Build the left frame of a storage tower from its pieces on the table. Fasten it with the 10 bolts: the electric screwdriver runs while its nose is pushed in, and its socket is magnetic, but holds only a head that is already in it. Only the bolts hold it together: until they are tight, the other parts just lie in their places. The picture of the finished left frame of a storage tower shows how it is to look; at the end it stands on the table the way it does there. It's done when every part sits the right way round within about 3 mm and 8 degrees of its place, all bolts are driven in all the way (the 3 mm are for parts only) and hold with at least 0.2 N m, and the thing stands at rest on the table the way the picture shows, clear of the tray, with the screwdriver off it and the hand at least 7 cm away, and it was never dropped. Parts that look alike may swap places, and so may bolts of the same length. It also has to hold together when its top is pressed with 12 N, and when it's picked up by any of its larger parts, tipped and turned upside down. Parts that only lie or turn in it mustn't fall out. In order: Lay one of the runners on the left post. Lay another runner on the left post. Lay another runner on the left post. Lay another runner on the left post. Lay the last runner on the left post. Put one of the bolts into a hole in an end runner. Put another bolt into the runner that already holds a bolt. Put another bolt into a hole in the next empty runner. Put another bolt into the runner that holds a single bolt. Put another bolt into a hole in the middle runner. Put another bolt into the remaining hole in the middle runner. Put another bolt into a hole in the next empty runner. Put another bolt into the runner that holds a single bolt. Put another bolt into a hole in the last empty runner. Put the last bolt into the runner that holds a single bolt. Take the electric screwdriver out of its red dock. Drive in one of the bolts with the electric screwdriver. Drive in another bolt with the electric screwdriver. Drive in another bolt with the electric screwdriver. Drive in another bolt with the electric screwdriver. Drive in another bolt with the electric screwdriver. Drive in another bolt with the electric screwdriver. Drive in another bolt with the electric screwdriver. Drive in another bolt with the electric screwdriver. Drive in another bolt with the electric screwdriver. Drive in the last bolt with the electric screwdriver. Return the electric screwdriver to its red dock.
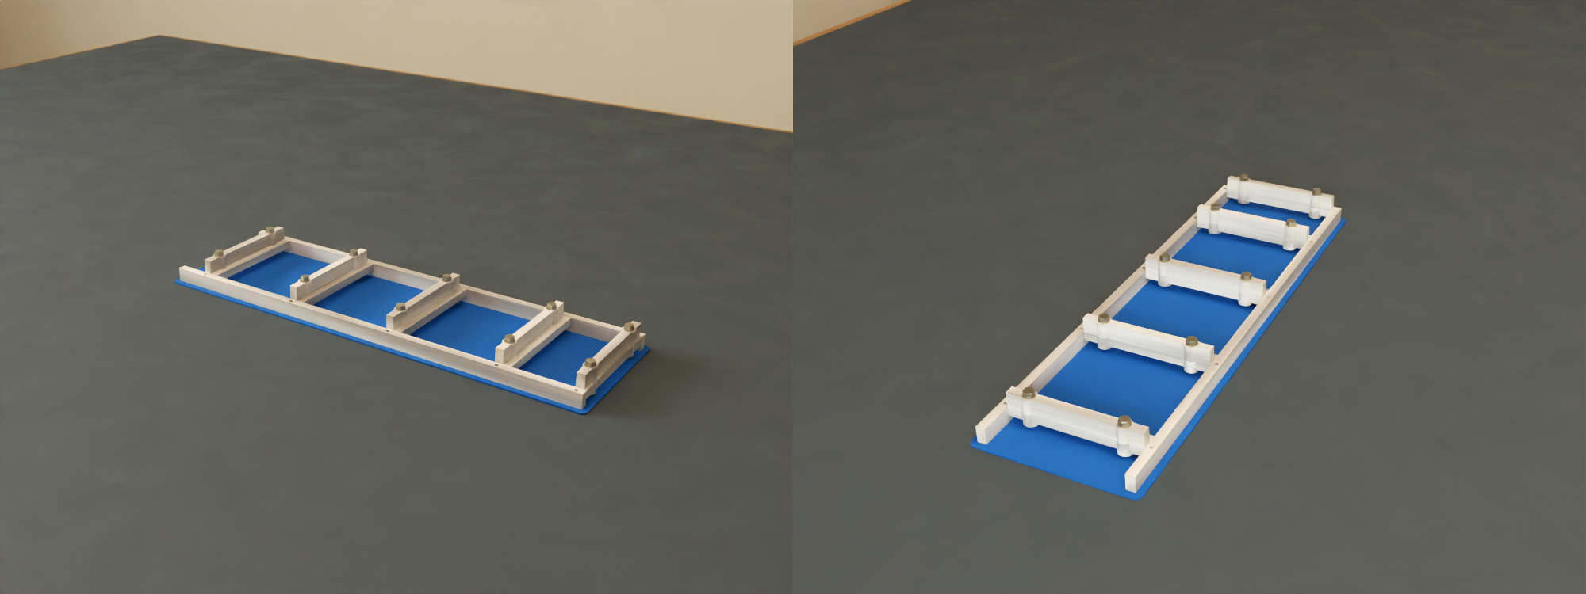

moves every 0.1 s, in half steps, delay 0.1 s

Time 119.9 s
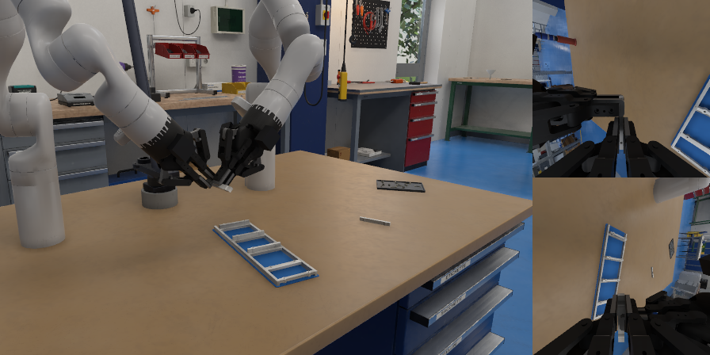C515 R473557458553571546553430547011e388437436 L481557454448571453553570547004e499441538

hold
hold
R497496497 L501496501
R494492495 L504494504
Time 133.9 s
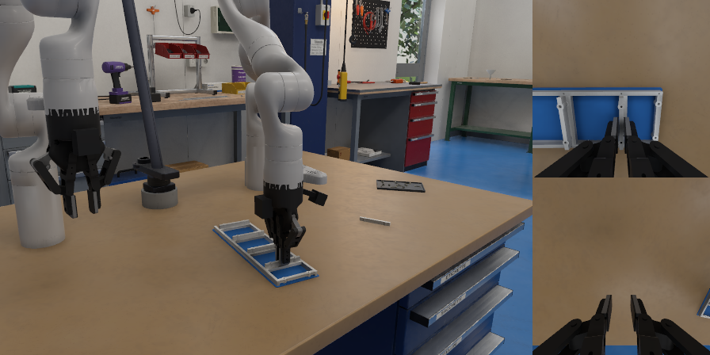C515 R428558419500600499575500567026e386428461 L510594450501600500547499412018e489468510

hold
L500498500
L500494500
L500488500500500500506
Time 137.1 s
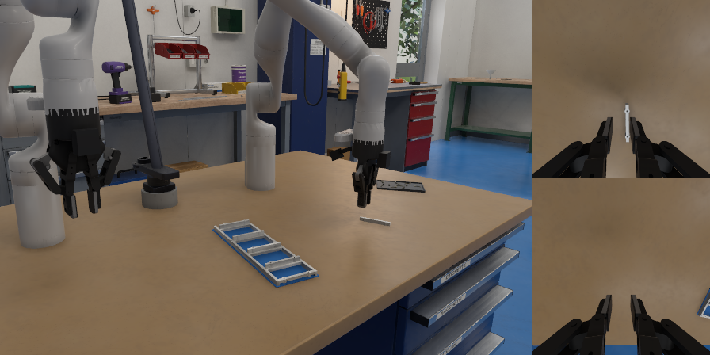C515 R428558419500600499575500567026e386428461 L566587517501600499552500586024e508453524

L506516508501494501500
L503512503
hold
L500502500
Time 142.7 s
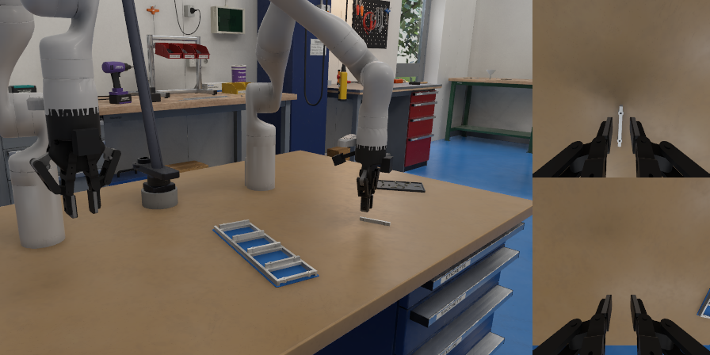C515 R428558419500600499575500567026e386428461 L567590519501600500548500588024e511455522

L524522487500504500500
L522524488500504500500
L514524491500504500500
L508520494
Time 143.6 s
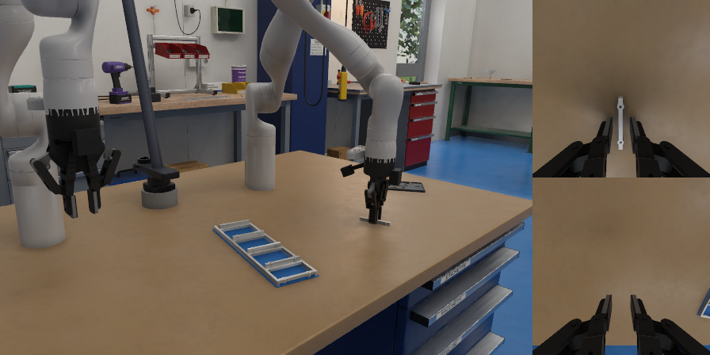C515 R428558419500600499575500567026e386428461 L572597516501600500551499586024e517461518

hold
L500500500500500500500
L500500500
hold
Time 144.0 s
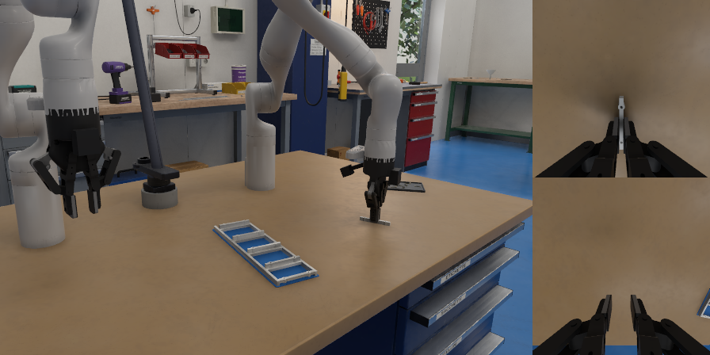C515 R428558419500600499575500567026e386428461 L572597516501600500551500586005e517460518

hold
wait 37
L500498500
L501492499
L498482496500502500500
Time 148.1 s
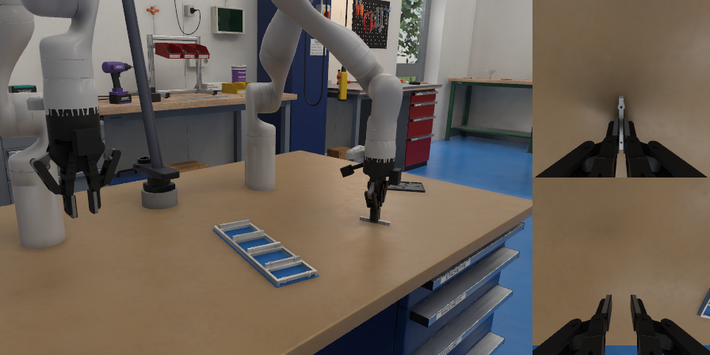C515 R428558419500600499575500567026e386428461 L572597516501600500551499586004e517460518

L494474495500504500500e480490506
L484472493500510500500
L473472488500516500500
L458472480500526500500
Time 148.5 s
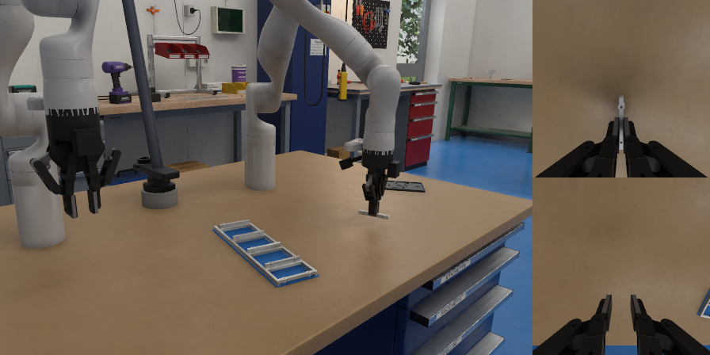C515 R428558419500600499575500567026e386428461 L571592515501600500554500584004e514458520

L445470471500534500500
L432476464501542501500
L422484457503550500500
L419492452500556500500e448488511
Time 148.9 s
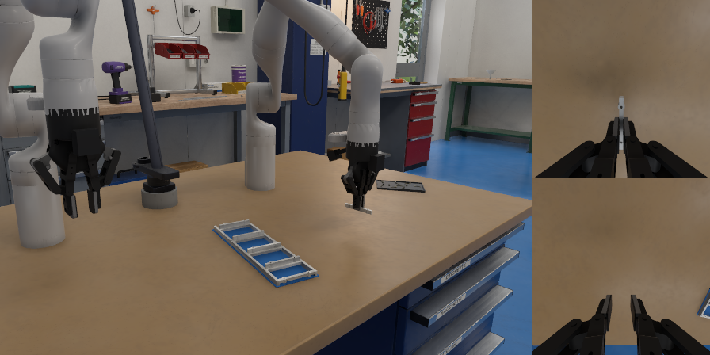C515 R428558419500600499575500567026e386428461 L558586508501600499576500565004e505452525

L423494447500558500500
L428496443500558500500
L432494438500558500500
L436498437499558501500
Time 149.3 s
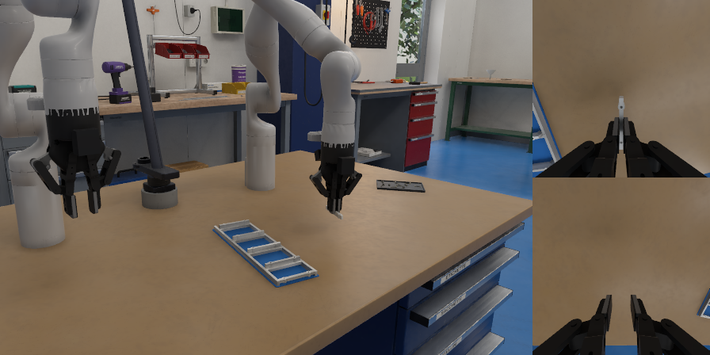C515 R428558419500600499575500567026e386428461 L541584496501600499596499527004e495449527

L441500431499558501500
L447500428500558500500e481516485
L452496425500558500500
L458494422499558501500
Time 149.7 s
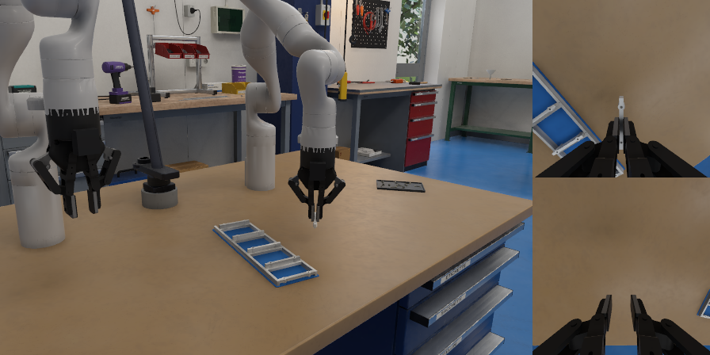C515 R428558419500600499575500567026e386428461 L529584481500600499599499484004e490451526

L462494418499558501500
L470494412499558501500e502532466
L473496406500558500500
L479502406500554500500
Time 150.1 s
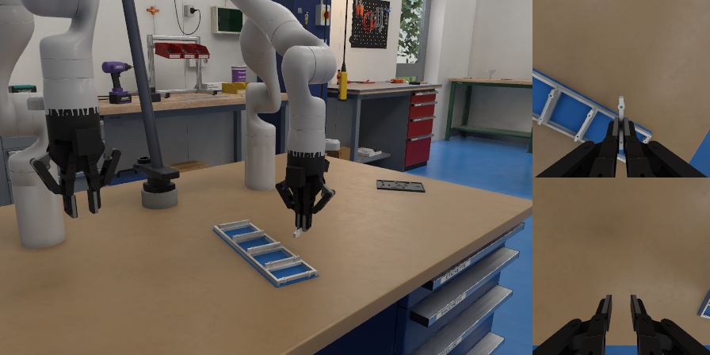C515 R428558419500600499575501567026e386428461 L521583463500600499582500443004e490456520

L485508411499550501500
L492514424499544501500
L492518438499536501500
L493524455500526500500
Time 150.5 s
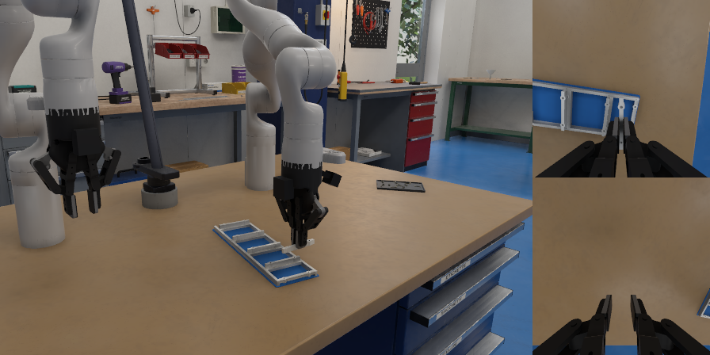C515 R428558419500600499575501567026e386428461 L517584445499600499557500418004e493466511

L496526466497518500500
L498526479497510500500
L500526492
L499520499
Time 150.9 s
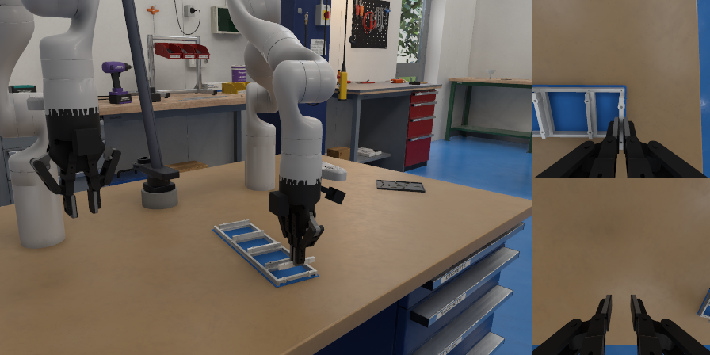C515 R428558419500600499575500567026e386428461 L516590439499600499547500412004e495473506

L499514501
L499508501
hold
hold
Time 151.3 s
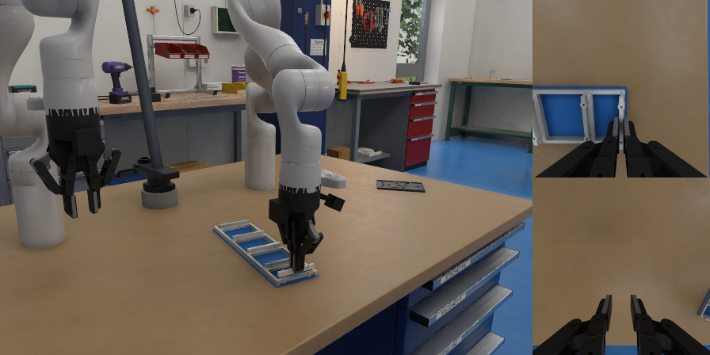C515 R428558419500600499575500567026e386428461 L516593439499600499547499412004e495475505

L499498499500502500500
hold
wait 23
L503502500
L503506500
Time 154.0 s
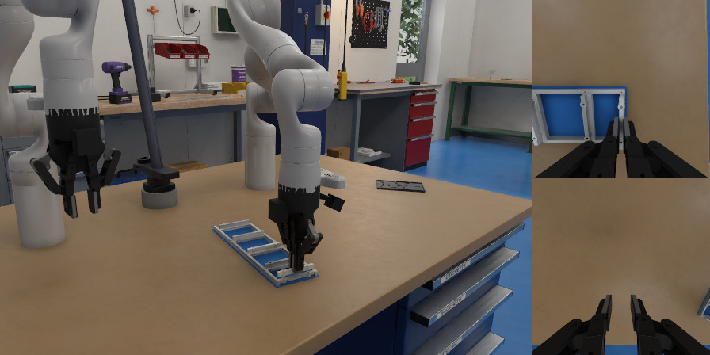C515 R428558419500600499575500567026e386428461 L516593439499600499547499412004e495475505

L503510500
L500510500
L500508500
L500508500
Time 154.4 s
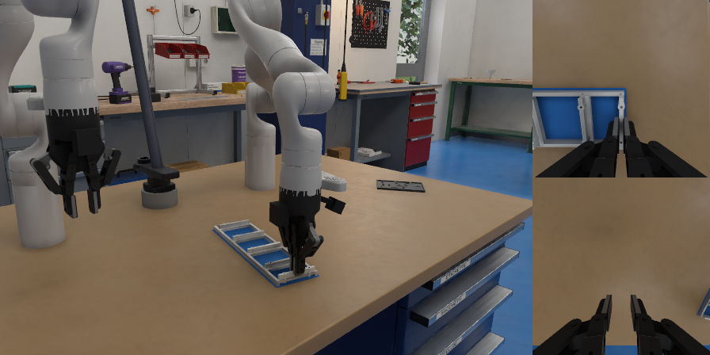C515 R428558419500600499575500567026e386428461 L517594439499600499547499412004e496475505

hold
L500500500
hold
hold
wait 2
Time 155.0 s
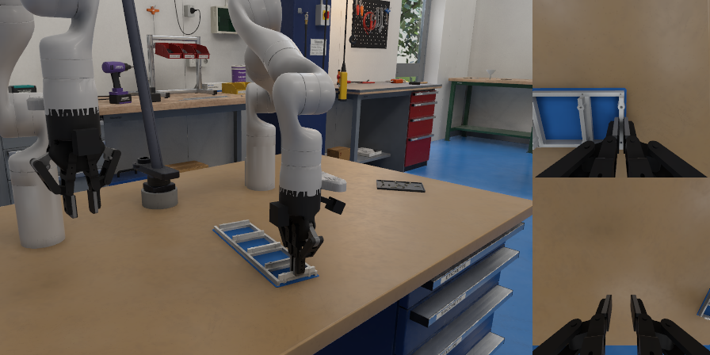C515 R428558419500600499575500567026e386428461 L517594439499600499547499412004e496475505

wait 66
L500500500500500500514
L499500501500500500512
hold
hold
hold
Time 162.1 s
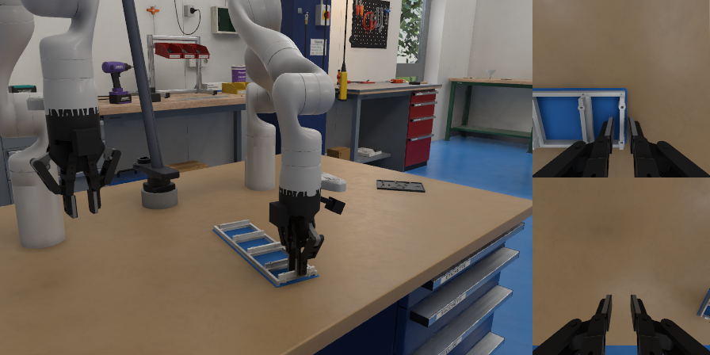C515 R428558419500600499575500567026e386428461 L516594439499600499547499412018e496475505

hold
L501498499
L501494499
L500488500500500500492
L503478503
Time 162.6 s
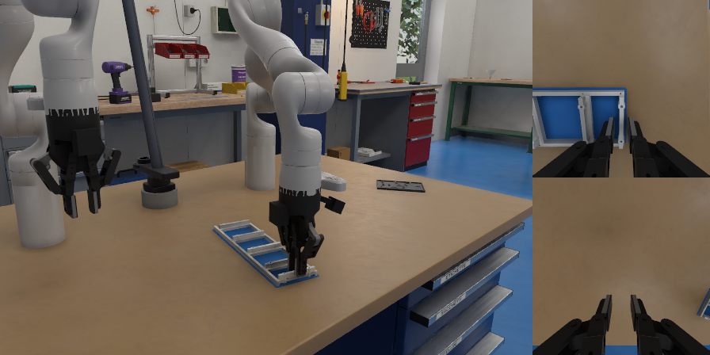C515 R428558419500600499575500567026e386428461 L516594439499600499547499412018e496475505

L506474508500498500500
L512472519500496500500
L518474531500496500500
L527476544500494500500
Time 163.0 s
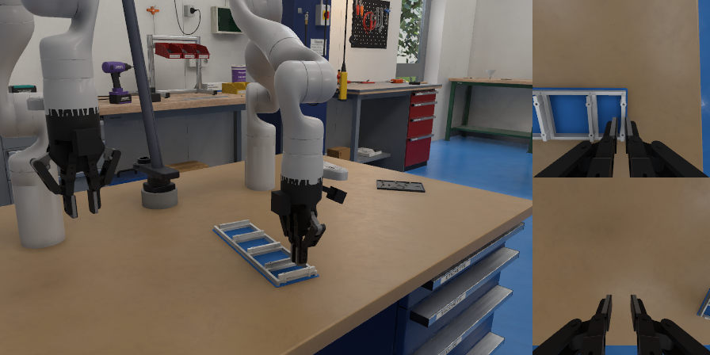C515 R428558419500600499575500567026e386428461 L518589441499600498548499412010e496471507

L534480560500490500500
L545488575500488500500
L551492583501488501500e517456538
L552496590503488500500
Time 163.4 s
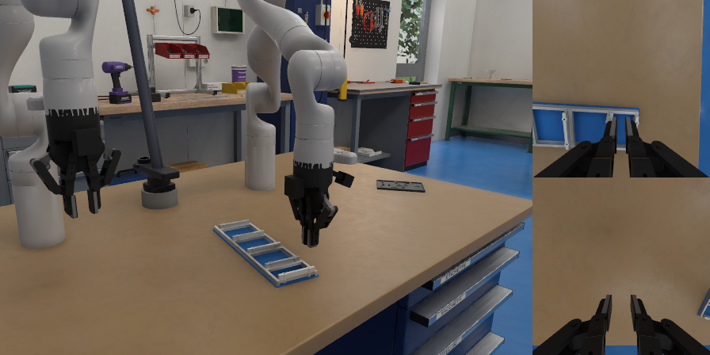C515 R428558419500600499575500567026e386428461 L525585453499600498553499415010e499462514

L552498593501486499500
L555496593500486500500
L555496593500486500500
L554498592500486500500
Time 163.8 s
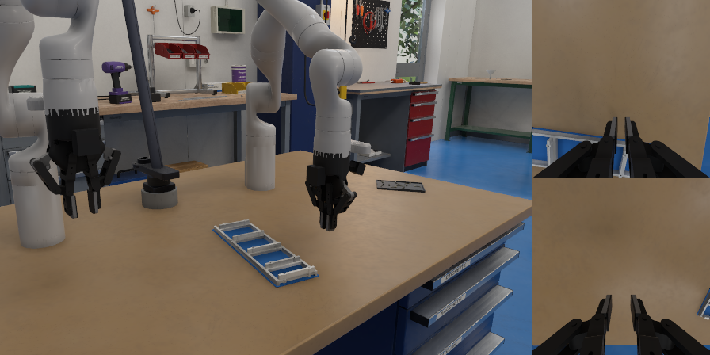C515 R428558419500600499575500567026e386428461 L536584473499600498561499421010e504453523

L552500590501486499500e525474535
L555498593501488499500
L554496595501488501500
L554498595501486501500e532480536
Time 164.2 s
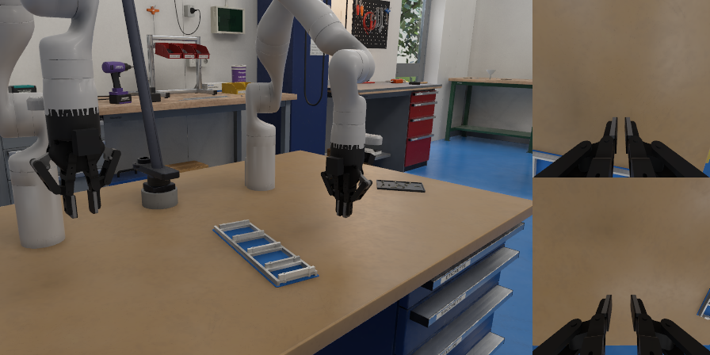C515 R428558419500600499575500567026e386428461 L548584492500600498569499427010e511447532

L551500595500486500500
L554500595501486499500
L558496596501486499500
L551496595500486500500
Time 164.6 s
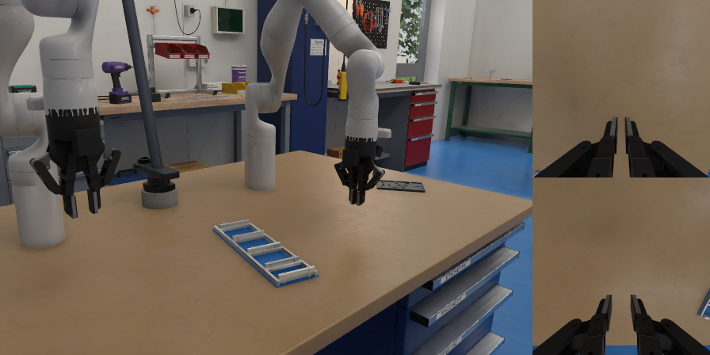C515 R428558419500600499575500567026e386428461 L560583513500600498576499435010e519442540

L551498595500486500500e535490536
L551500592500486500500
L554500592501486499500
L555498593501486499500
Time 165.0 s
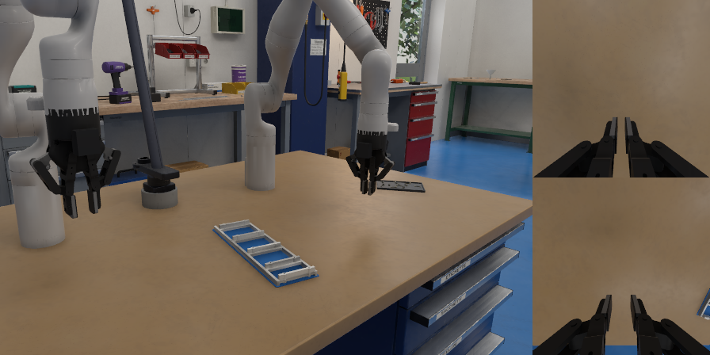C515 R428558419500600499575500567026e386428461 L571583533500600498582499443010e527440548

L555498590501486501500
L556498589501486501500e543504530
L555498587500488500500
L554498589500486500500
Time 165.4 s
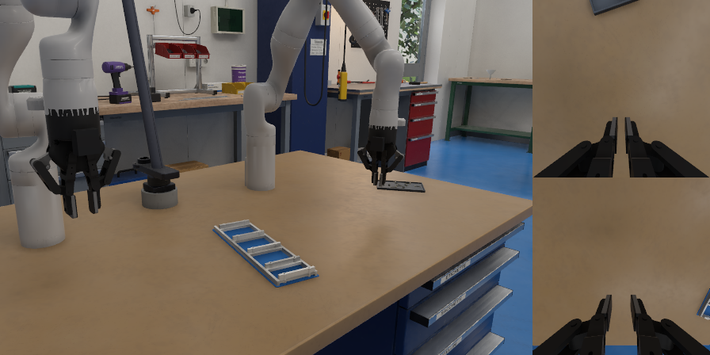C515 R428558419500600499575500567026e386428461 L583583552500600499588500452010e537440556

L552498590501486499500
L554498592501486499500e543512530
L555498593500486500500
L554500595500486500500
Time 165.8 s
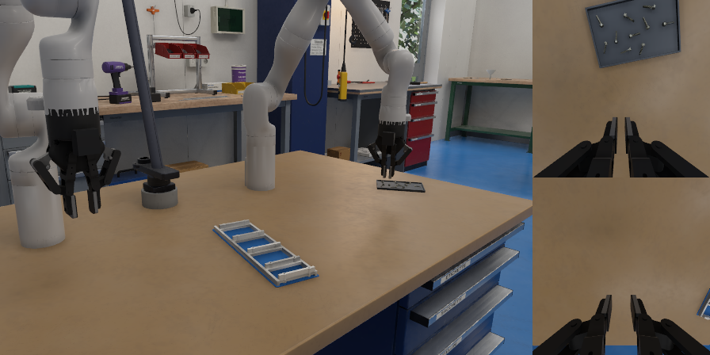C515 R428558419500600499575500567026e386428461 L595582571500600499592499461010e546441564

L552500593500486500500
L551500592500488500500e546520535
L551500586501488499500
L543504577500488500500
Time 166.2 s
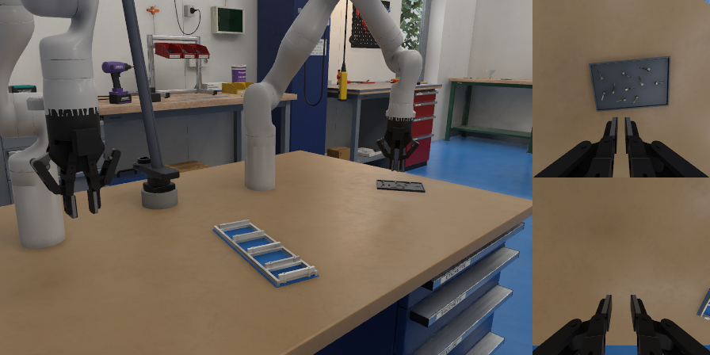C515 R428558419500600499575500567026e386428461 L606582591500600499595499470010e556445572

L534508563500490500500
L525510546
L519510529500496500500
L512510519
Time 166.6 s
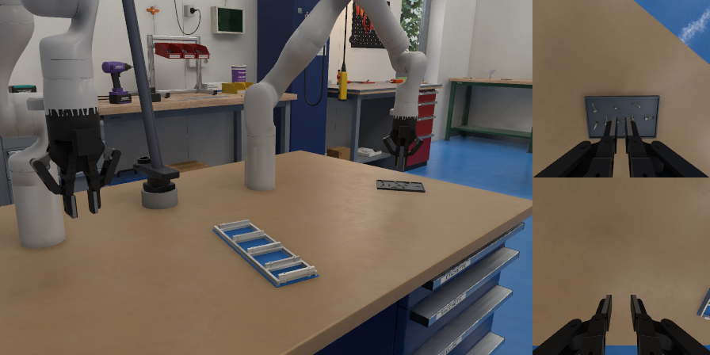C515 R428558419500600499575500567026e386428461 L614583605500600499597500476010e564449579

L506508508501498499500
L501504501
hold
hold
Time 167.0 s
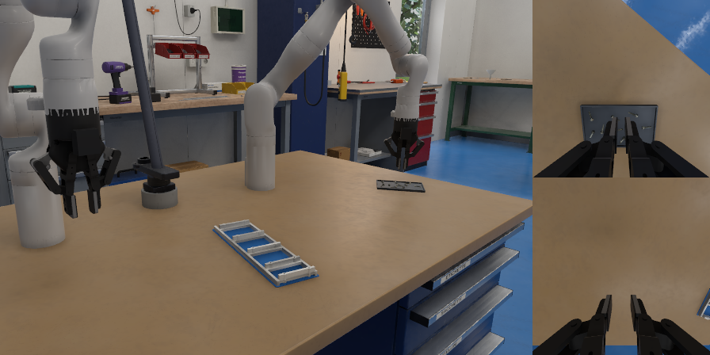C515 R428558419500600499575500567026e386428461 L616585607500600499598499478010e566451580

hold
hold
L500500500
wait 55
L496500499500504500500
L486502492500510500500
L476506488500516500500
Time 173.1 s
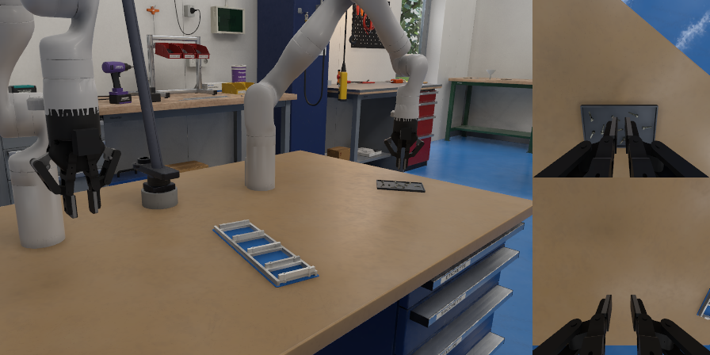C515 R428558419500600499575500567026e386428461 L615585607500600499597499477010e566451580

L466514484500522500500
L466522484500524500500
L470528485500520500500
L478526488500514500500e506504497
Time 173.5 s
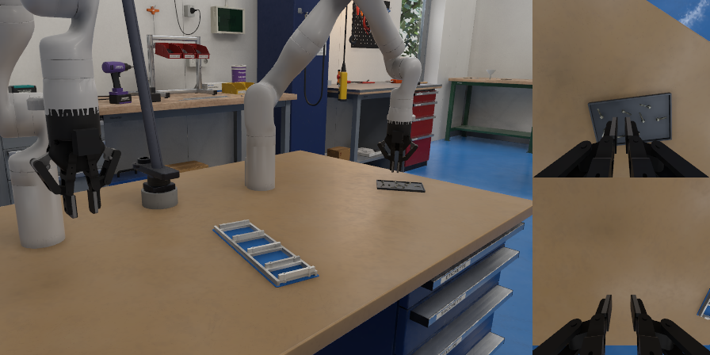C515 R428558419500600499575500567026e386428461 L609588604500600499593499463010e563448581

L489522495
L499516499
hold
hold
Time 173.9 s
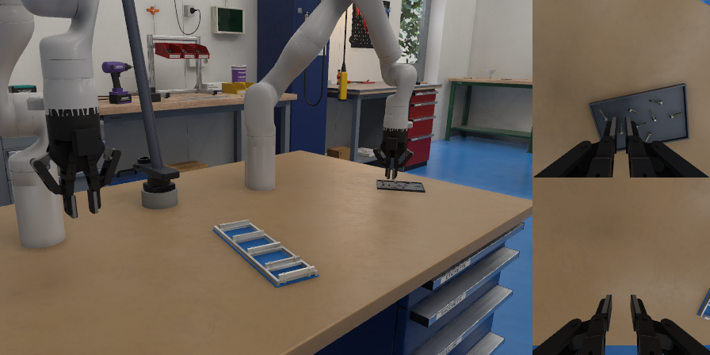C515 R428558419500600499575500567026e386428461 L606593603500600499590500457010e565450581

hold
hold
L500500500
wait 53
L499502499
L496504496
L496506493
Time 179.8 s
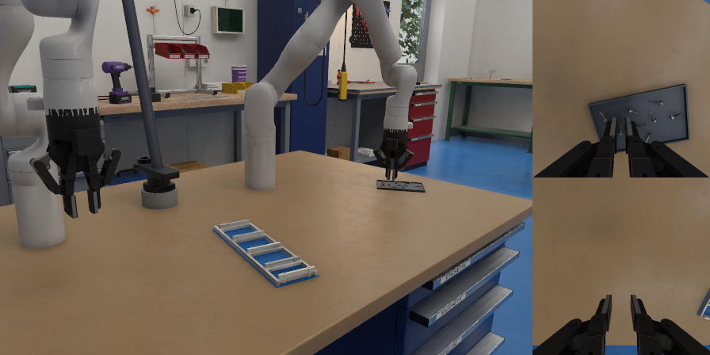C515 R428558419500600499575500567026e386428461 L606593603500600499590499457010e565450581

L497508492
L497508492
L496506493500502500500
L498506496
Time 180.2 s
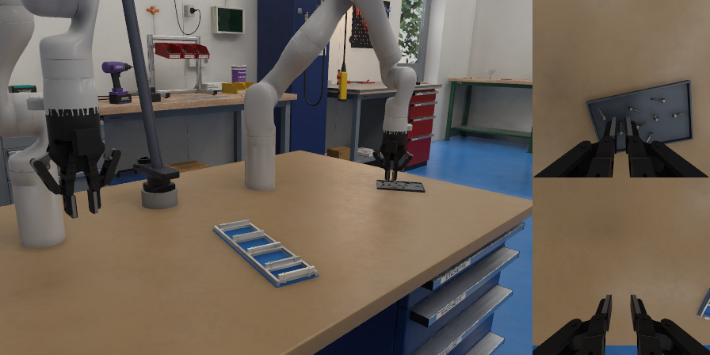C515 R428558419500600499575500567026e386428461 L605594601500600499590499457010e566450580

L499508499
L500508500
L500508500
L500508500
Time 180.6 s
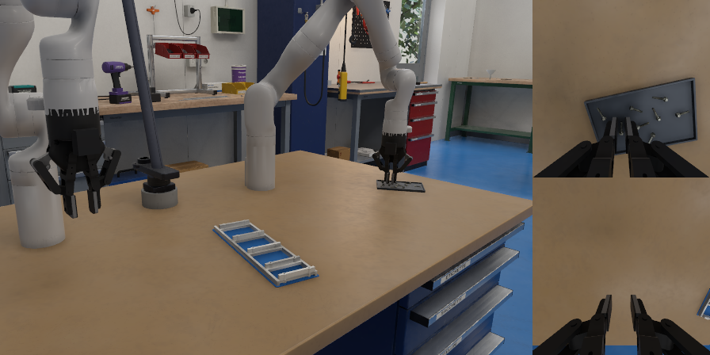C515 R428558419500600499575500567026e386428461 L605596601500600499590499456010e566451580

L500508500
L500506500
L500500500
hold
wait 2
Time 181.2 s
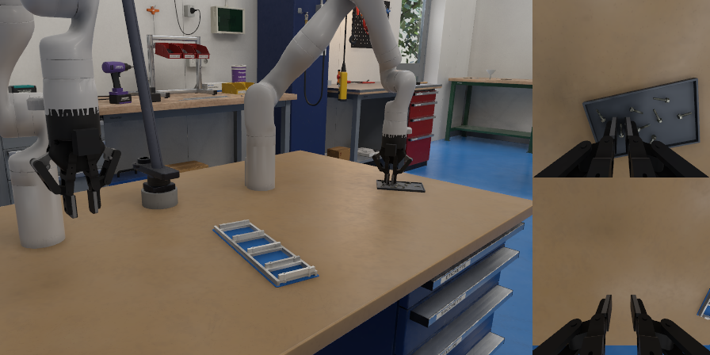C515 R428558419500600499575500567026e386428461 L605597601500600499590499456010e567451580

hold
hold
L500500500500500500495
L500500500500500500495
L500500500500500500495
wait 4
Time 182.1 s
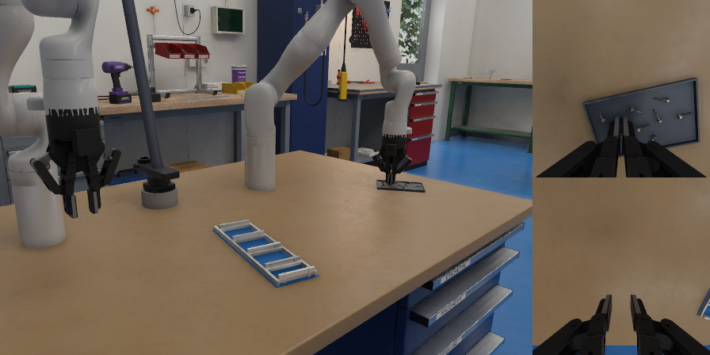C515 R428558419500600499575500567026e386428461 L605597601500600499590499456002e567451580

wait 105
R501500501500500500488
R506500505501498499500 L500496500
R513500510503494497500 L500488500
R523502516503490497500 L498480496
R535502524504486496500 L495476490499502501500
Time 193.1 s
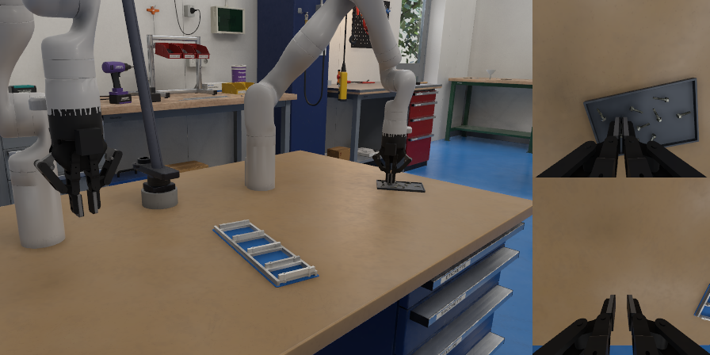C515 R429558420501600500573499568013e386428461 L605596601500600499590499457002e566451580

R548502534505480491500 L487474479496502504500
R555502541507476490500 L479470467496504504500
R564504546508472488500 L469472451495506506500
R569506549508470486500 L463474440492506509500
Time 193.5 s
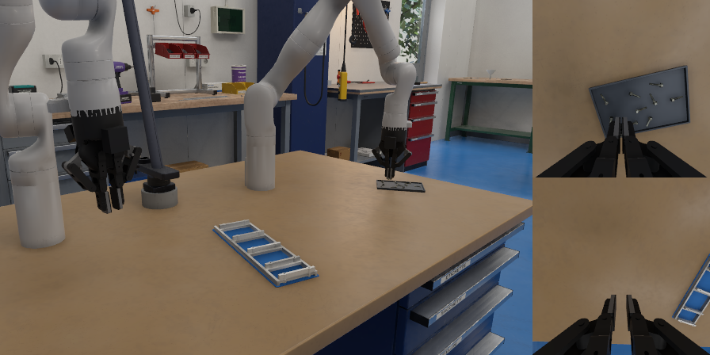C515 R438559426506600504563493577014e388428460 L602590597498600497589500455002e561447579

R574506550508468483500 L458478425490508510500
R575504549508468483500 L455484414489510512500e477490472
R574504547508468483500 L452486408489510512500
R575504549505468483500 L451484410489508512500
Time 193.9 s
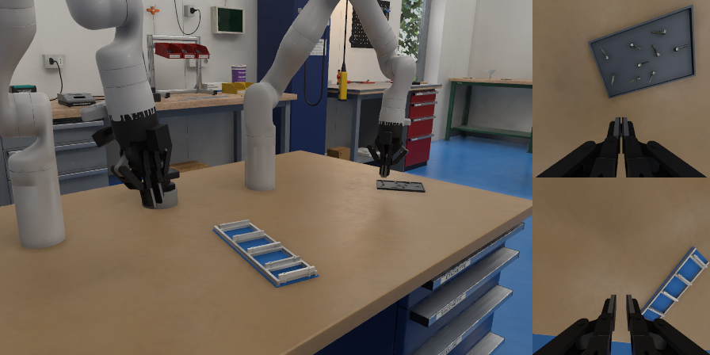C515 R454560437515598512542483589014e391430455 L593585581491599491586503450002e555443575

R574504550504470481500 L445484410486510512500
R575504551505470480500 L442486413486510512500
R572504552505470480500 L445484413486510512500
R572504549504470479500 L449484411486510512500
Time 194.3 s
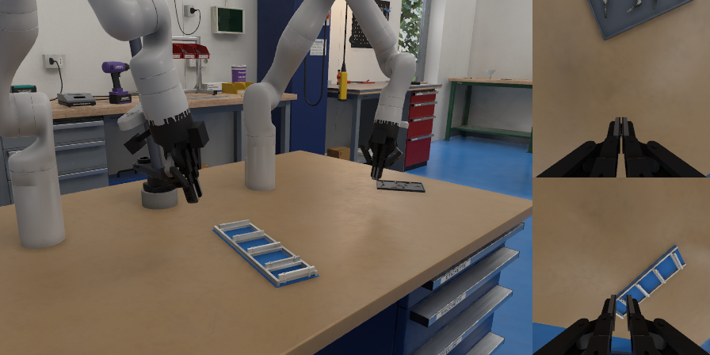C515 R470561447524595520518476595014e396433449 L582582562482597483582505443002e550441572

R574504547502470477500 L451484410486508512500e487498482
R572504546501472479500 L449484408485508510500
R571504547501472479500 L449486408485510510500
R571502547501472479500 L449486411485510510500
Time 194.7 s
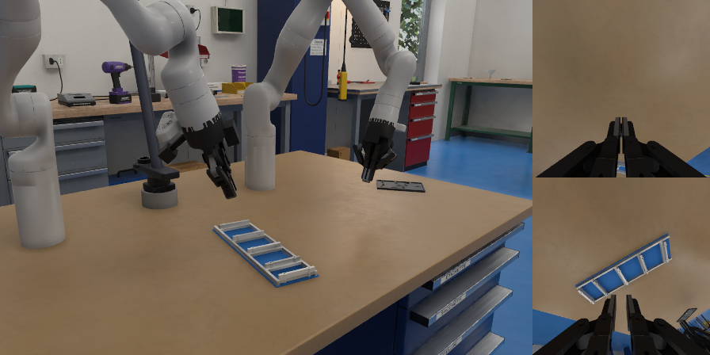C515 R485562457532591527492474596014e402437442 L571578543473593475578506438002e547440569

R571502547501472476500 L449486411485508510500
R572500549499472475500 L449488414485508510500e497504480
R572502546498474476500 L448488412483508509500
R572502549498474476500 L449488414483508509500
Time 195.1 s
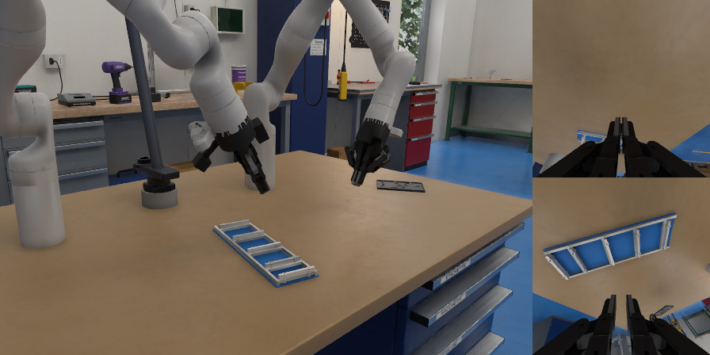C515 R501563467540585535468477592014e410444434 L560576524465588468573504432002e546441565

R574504547498474476500 L452486419485508508500
R575504549496476475500 L457488426487506507500
R571506550496478475500 L464490439489504506500
R566506546498480476500 L472492451490504505500
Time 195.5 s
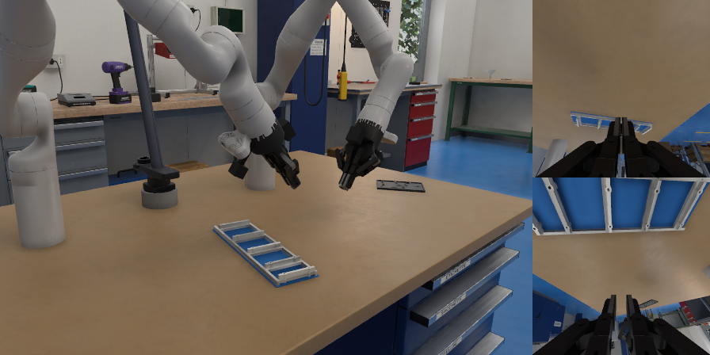C515 R517564477547578541448487584014e420453428 L549573506458582462569501427002e546442561

R558510541497484480500 L480492462492502503500
R552512535497488483500 L488496475494502503500
R542516534498490487500 L497498489
R535518524498494493500
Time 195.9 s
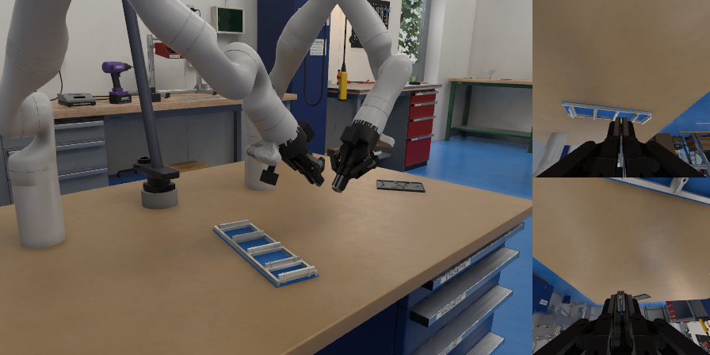C515 R530566487552572546436497577014e430462425 L545571498455579459567499426002e547443559

R525518520 L500500500
R515516514500500497500
R510514507
R506508505
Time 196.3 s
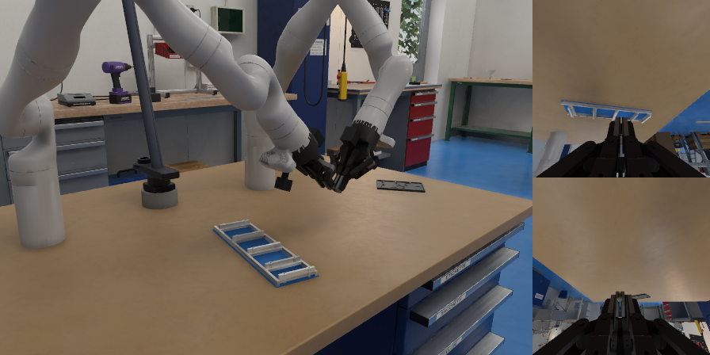C515 R536569491553570547434500575014e436467426 L544571498454579458567499426002e547444559

hold
R500502500
hold
hold
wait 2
